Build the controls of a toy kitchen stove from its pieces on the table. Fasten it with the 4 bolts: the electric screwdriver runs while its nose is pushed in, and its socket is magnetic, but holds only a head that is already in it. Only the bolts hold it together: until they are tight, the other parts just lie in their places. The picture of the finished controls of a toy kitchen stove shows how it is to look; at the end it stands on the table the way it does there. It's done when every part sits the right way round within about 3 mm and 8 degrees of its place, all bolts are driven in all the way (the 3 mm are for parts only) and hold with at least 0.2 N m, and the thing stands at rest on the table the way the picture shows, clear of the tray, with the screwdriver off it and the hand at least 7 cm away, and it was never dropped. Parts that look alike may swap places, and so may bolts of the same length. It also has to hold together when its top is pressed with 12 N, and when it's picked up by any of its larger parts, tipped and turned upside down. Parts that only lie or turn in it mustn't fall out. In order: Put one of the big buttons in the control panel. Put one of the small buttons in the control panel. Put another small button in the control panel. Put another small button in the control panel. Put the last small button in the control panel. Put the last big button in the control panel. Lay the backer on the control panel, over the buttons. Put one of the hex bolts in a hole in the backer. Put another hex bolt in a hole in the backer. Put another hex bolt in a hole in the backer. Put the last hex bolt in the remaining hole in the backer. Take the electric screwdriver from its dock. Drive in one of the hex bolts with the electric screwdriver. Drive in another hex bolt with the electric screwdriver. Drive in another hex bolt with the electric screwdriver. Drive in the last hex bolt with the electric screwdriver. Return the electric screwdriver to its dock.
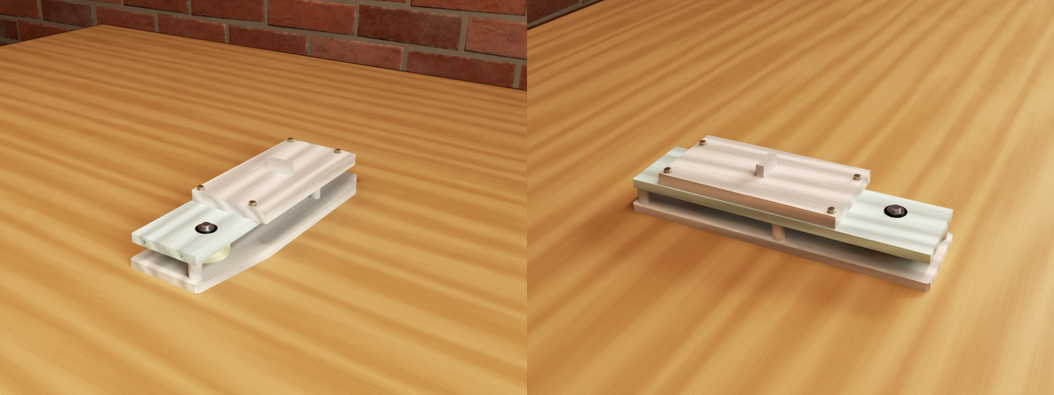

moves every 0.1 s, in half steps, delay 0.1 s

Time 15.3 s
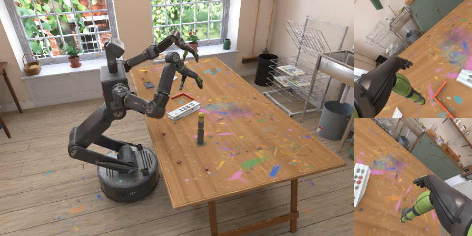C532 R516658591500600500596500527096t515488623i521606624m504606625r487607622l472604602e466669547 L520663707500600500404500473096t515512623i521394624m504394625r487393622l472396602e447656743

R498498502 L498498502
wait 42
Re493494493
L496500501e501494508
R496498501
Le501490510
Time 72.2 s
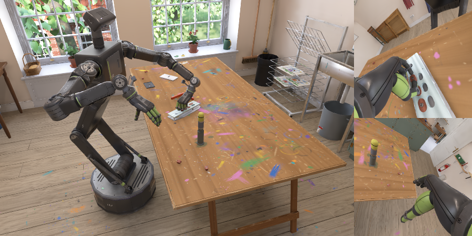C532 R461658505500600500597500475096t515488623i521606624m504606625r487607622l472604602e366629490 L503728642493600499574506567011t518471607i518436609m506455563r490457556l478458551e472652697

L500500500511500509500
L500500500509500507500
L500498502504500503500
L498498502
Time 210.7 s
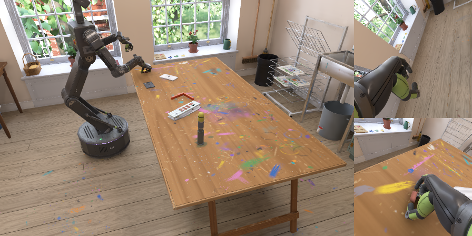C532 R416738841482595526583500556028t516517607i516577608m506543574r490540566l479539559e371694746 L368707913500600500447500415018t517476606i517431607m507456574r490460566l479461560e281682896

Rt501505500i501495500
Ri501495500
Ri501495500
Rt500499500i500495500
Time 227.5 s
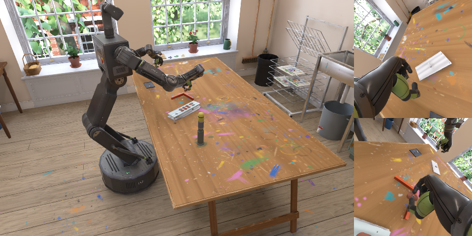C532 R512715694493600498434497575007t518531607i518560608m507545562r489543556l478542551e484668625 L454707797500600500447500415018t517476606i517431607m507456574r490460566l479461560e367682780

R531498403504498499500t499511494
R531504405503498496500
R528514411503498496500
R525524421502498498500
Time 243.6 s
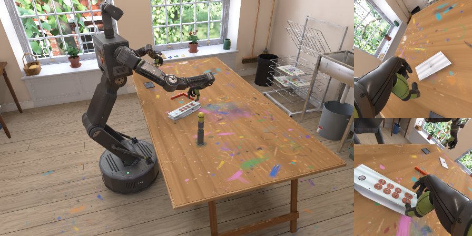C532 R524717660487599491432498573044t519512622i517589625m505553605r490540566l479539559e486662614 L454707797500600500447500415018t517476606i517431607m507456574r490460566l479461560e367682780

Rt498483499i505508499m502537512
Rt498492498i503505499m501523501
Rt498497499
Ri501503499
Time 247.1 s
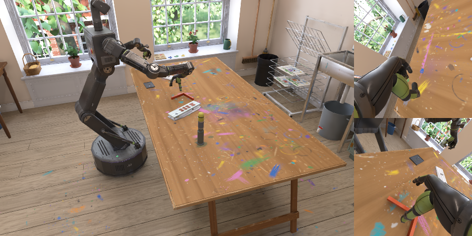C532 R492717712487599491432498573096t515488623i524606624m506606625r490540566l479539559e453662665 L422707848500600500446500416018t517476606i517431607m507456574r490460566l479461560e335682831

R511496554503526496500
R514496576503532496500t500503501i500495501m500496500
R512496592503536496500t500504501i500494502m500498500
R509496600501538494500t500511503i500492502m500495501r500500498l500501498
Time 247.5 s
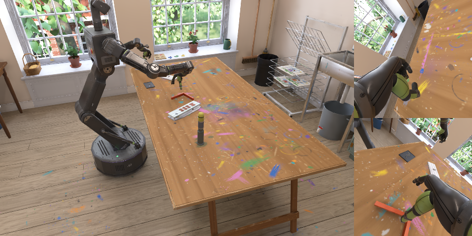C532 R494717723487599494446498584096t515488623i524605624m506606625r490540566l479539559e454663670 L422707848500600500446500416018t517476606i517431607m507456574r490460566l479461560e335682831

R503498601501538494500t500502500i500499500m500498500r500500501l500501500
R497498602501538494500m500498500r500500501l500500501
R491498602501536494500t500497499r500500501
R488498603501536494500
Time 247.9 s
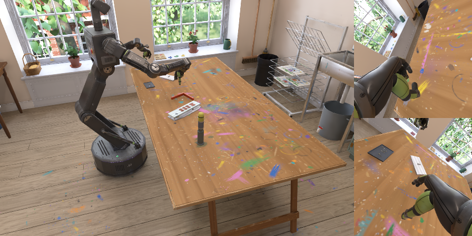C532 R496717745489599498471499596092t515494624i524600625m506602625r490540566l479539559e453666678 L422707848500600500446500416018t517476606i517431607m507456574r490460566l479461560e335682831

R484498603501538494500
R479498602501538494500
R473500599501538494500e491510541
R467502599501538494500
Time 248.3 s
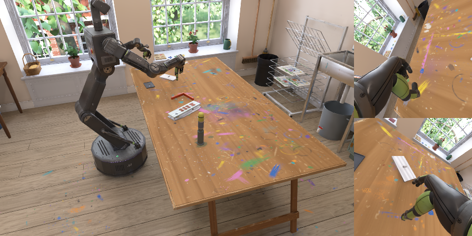C532 R493717767492600500498500600094t515492624i524601625m506601625r490540566l479539560e451669686 L422707848500600500446500416018t517476606i517431607m507456574r490460566l479461560e335682831

R463506596499540494500
R456508593499542494500
R450512586499540494500
R449518578499540494500
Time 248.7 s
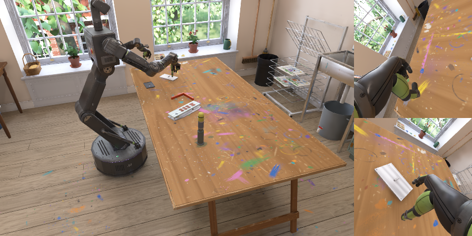C532 R486719788496600501528500596093t515492624i524601625m506601625r490540566l479539560e448671697 L422707848500600500446500416018t517476606i517431607m507456574r490460566l479461560e335682831

R456522559499536496500
R465524540499528496500
R475526523499520496500
R480526514498512498500
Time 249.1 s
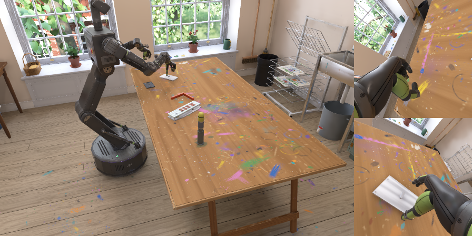C532 R477723802499600500551500586093t515492624i524601625m506601625r490540566l479539560e441675708 L422707848500600500446500416018t517476606i517431607m507456574r490460566l479461560e335682831

R487526504500506500500
R494524501
R498514498
R498504498
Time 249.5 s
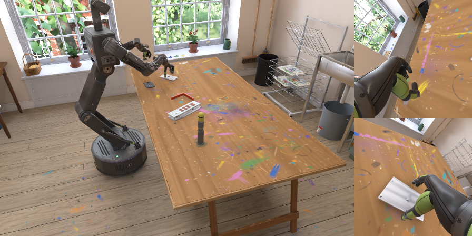C532 R474729804500600500556500583093t515492624i524601625m506601625r490540566l479539560e437677711 L422707848500600500446500416018t517476606i517431607m507456574r490460566l479461560e335682831

hold
hold
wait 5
R498500498
R501506496
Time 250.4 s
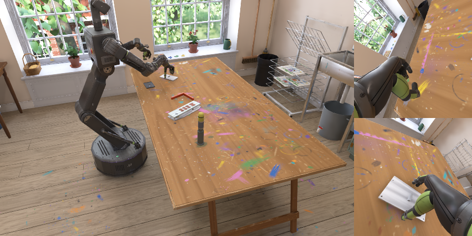C532 R474730804500600500556500583093t515492624i524601625m506601625r490540566l479539560e437677711 L422707848500600500446500416018t517476606i517431607m507456574r490460566l479461560e335682831

R501508496
R499508496
R498508498
R498508498
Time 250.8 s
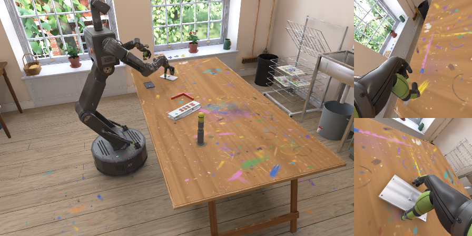C532 R474732804500600500556500583093t515492624i524601625m506601625r490540566l479539560e437678711 L422707848500600500446500416018t517476606i517431607m507456574r490460566l479461560e335682831

R498504498
R498504498
hold
R500502498
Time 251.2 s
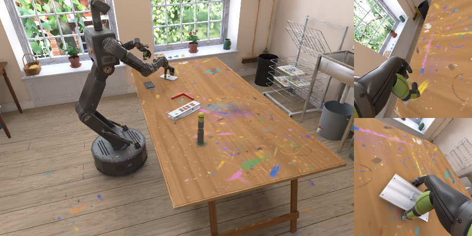C532 R474734804500600500556500583093t515492624i524601625m506601625r490540566l479539560e436678712 L422707848500600500446500416018t517476606i517431607m507456574r490460566l479461560e335682831

R500504498
R498498498
hold
hold
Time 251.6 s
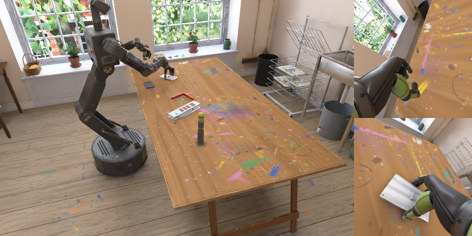C532 R474734804500600500556500583093t515492624i524601625m506601625r490540566l479539560e436678712 L422707848500600500446500416018t517476606i517431607m507456574r490460566l479461560e335682831

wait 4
Rt500501500i500499500m501499500
R501498496t500506500i500494500m500495500
R501498494
Rt500505500i500495500m500495500
Rt500505500i500494500m500495500
Rt500506500i500494500m500495500
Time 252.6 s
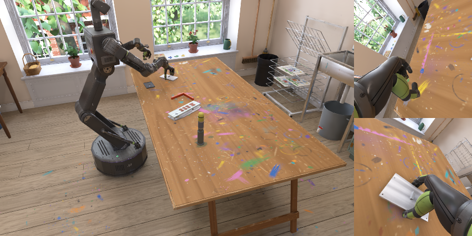C532 R474734804500600500556500583081t515499624i524594625m506596625r490540566l479539560e436678711 L422707848500600500446500416018t517476606i517431607m507456574r490460566l479461560e335682831

Rt500506500i500499500m500495500
Rt500501500i500501500m500495500
Rt500502500i500497500m500499500
Rt500514501i499490501m500494500r500500498l500500499
Rt501526500i499486501m500489500r500500497l501500497
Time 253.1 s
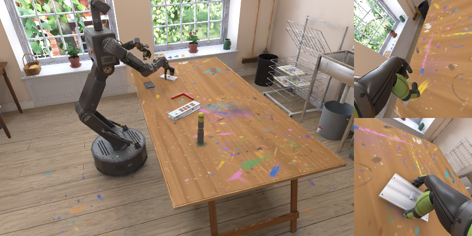C532 R474734804500600500556500583078t515500624i524593625m506593625r490540566l479539560e436678711 L422707848500600500446500416018t517476606i517431607m507456574r490460566l479461560e335682831

Rt502533498i499483501m500485499r500500497
Ri499483500r500500497l501500497
Rr500500497l500500497
Rr500500497
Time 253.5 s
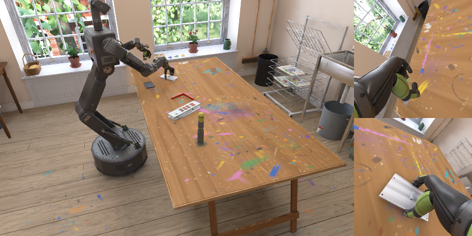C532 R474734804500600500556500583074t515502624i524592625m506592625r490540563l479539557e436678711 L422707848500600500446500416018t517476606i517431607m507456574r490460566l479461560e335682831

Rr500500497l500500498
Rr500501497l500501498
Rl500501498
Rr500501498l500501498
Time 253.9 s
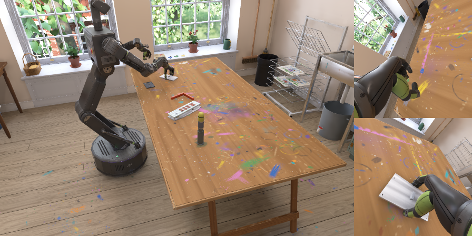C532 R474734804500600500556500583074t515502625i524592625m506592625r490540559l479539554e436678711 L422707848500600500446500416018t517476606i517431607m507456574r490460566l479461560e335682831

Rr500501498
Rl500501499
Rr499501499l500501499
Rr499501499
R501488494500502500500r500502499
R501476490500504500500
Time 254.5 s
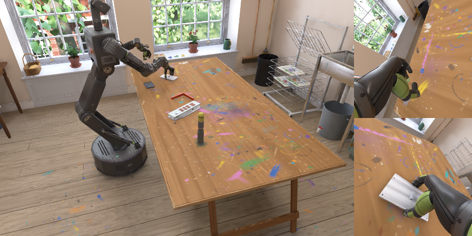C532 R474734804500600500556500583074t515502625i524592625m506592625r490542556l478541551e436678711 L422707848500600500446500416018t517476606i517431607m507456574r490460566l479461560e335682831

R505464478500510500500
R509462463500520500500
R516462440500530500500
R519464418500536500500
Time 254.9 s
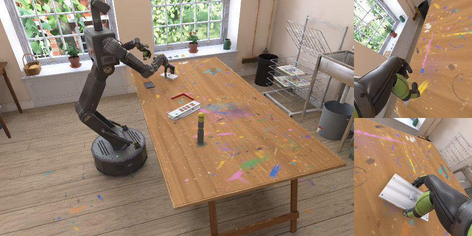C532 R476727798500600500565500576074t515502625i524592625m507592625r490543556l478541551e437679707 L422707848500600500446500416018t517476606i517431607m507456574r490460566l479461560e335682831

R525470404500538500500
R525474400500536500500
R525478398498534500500
R525482398498534502500e504504436
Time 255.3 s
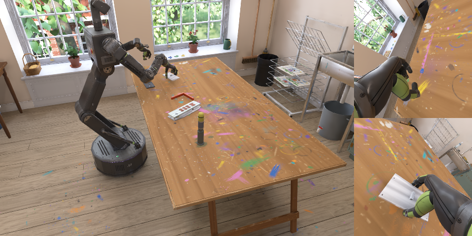C532 R481721778501600500583499555074t515502625i524592625m507592625r490544556l478541551e438683693 L422707848500600500446500416018t517476606i517431607m507456574r490460566l479461560e335682831

R525484400500532502500
R525484400500532500500
R525486400498532500500
R525488400498530500500m499486499
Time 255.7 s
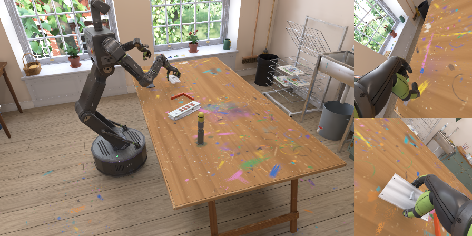C532 R487718757500600500594500534074t515502625i524592625m507592625r490544556l478541551e437684678 L422707848500600500446500416018t517476606i517431607m507456574r490460566l479461560e335682831

R525490398500530500500
R525490398500530500500e494488439
R525488398498530502500
R525488398500530500500
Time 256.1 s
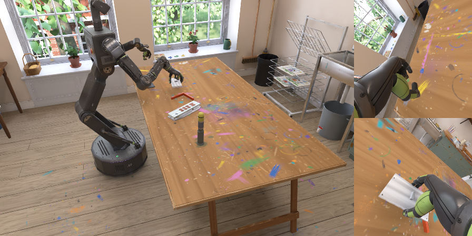C532 R492716735500600500599500511074t515502625i524592625m506592625r490544556l478541551e435683665 L422707848500600500446500416018t517476606i517431607m507456574r490460566l479461560e335682831

R523492398500530500500
R523492400498528500500
R525490400498528500500
R525490400500530500500e492478451
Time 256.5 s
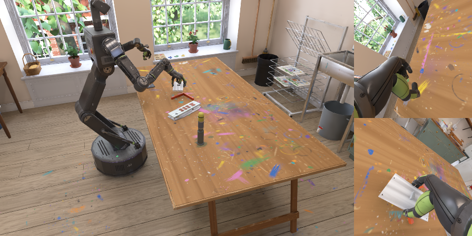C532 R498715713500600500599500490074t515502625i524592625m506592625r490544556l478541551e433680653 L422707848500600500446500416018t517476606i517431607m507456574r490460566l479461560e335682831

R525492400500530500500
R523494400500532500500
R523494400498532500500
R525496398498532500500
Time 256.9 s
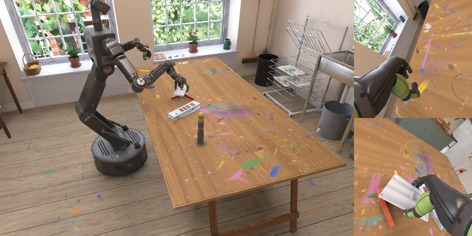C532 R504714692500600500594500467074t515502625i524592625m506592625r490544556l478541551e430676643 L422707848500600500446500416018t517476606i517431607m507456574r490460566l479461560e335682831

R527498399500532500500
R525500400500532500500e495480473
R523504402498534500500
R522508406498536500500
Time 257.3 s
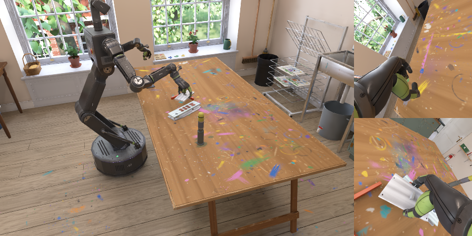C532 R510714670500600500584500445074t515502625i524592625m506592625r490544556l478541551e428672636 L422707848500600500446500416018t517476606i517431607m507456574r490460566l479461560e335682831

R516512423500532500500
R512514441500526500500
R507518461498518500500
R504520472498512498500
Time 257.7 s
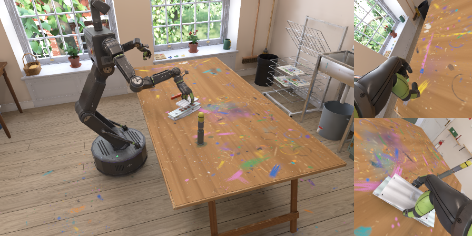C532 R513718654499600500570501428074t515502625i524592625m506592625r490544556l478541551e428671635 L422707848500600500446500416018t517476606i517431607m507456574r490460566l479461560e335682831

R500520484498506498500
R499518492
R498512498
hold
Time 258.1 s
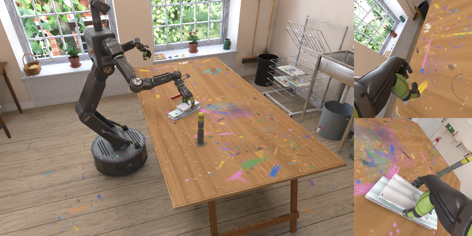C532 R514723651500600500567500426074t515502625i524592625m506592625r490544556l478541551e428672636 L422707848500600500446500416018t517476606i517431607m507456574r490460566l479461560e335682831

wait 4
Rt501532497
Rm500486499
hold
Rt502532497
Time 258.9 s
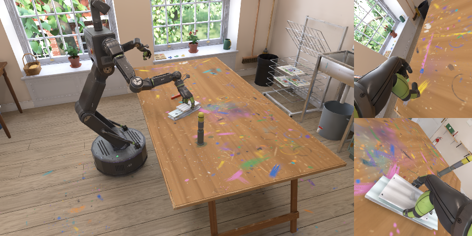C532 R514723651500600500567500426074t515502625i524592625m506592625r490544556l478541551e428673636 L422707848500600500446500416018t517476606i517431607m507456574r490460566l479461560e335682831

R496496501
R494498503
R494502503
R496504503
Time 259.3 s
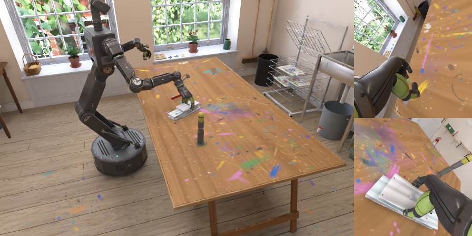C532 R514723651500600500567500426074t515503625i524592625m506592625r490544556l478541551e427673636 L422707848500600500446500416018t517476606i517431607m507456574r490460566l479461560e335682831

R498504502
R498504500
R498504500
R498502502
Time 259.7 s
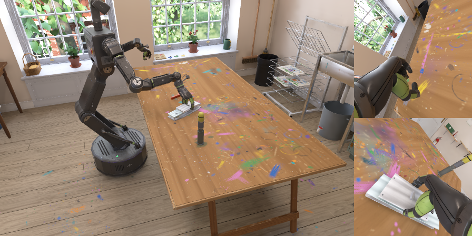C532 R514725651500600500567500426074t515503625i524592625m506592625r490544556l478541551e427673636 L422707848500600500446500416018t517476606i517431607m507456574r490460566l479461560e335682831

R498500502
R498500502
hold
R498500500
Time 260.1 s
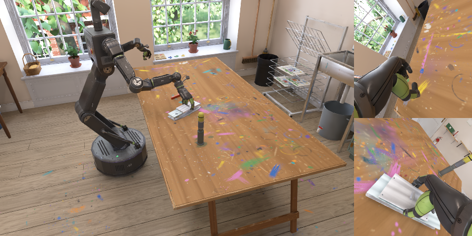C532 R514726652500600500567500426074t515503625i524592625m506592625r490544556l478541551e427674636 L422707848500600500446500416018t517476606i517431607m507456574r490460566l479461560e335682831

R498500500
hold
R496500499
hold
hold
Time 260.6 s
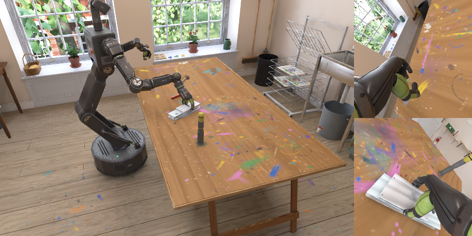C532 R513726652500600500567500426073t515503625i524591625m506592625r490544556l478541551e427674636 L422707848500600500446500416018t517476606i517431607m507456574r490460566l479461560e335682831

R498498500t502530496i499484499m500486498
Re487538535
Rm500487498
hold
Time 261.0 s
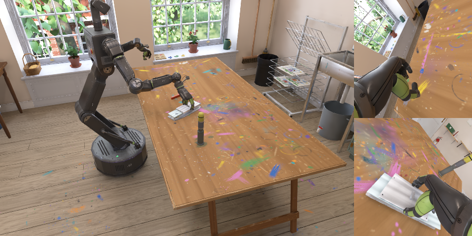C532 R513726652500600500567500426068t515506625i524589625m506590625r490544556l478541551e426677639 L422707848500600500446500416018t517476606i517431607m507456574r490460566l479461560e335682831

Rt502531495i499482499m500485498
hold
hold
Rm499485498
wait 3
Rt502531496
Rt501525498i499486500m500488499
Rt500510500i500495500m500495500
Rt500499500i500501500m500501500
Rt500497500i500503500m500503500
Rt500496500i500505500m500505500
